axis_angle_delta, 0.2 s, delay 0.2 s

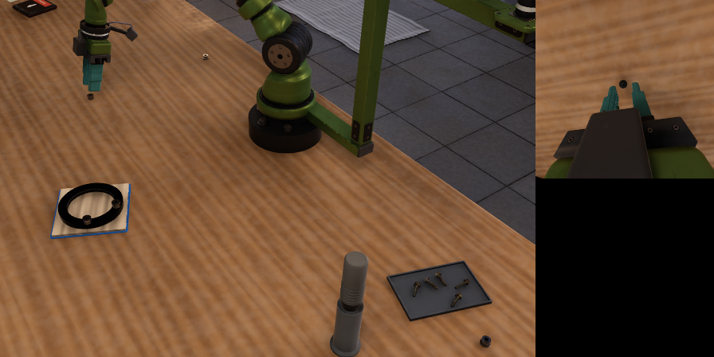R 306 -394 40, 24 -1 -97, -2 -100 0, 27. Camera 685 932 802, -44 -64 -63, -83 56 0

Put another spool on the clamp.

position: -0.2 0.4 -1.9; gripper: 2.4
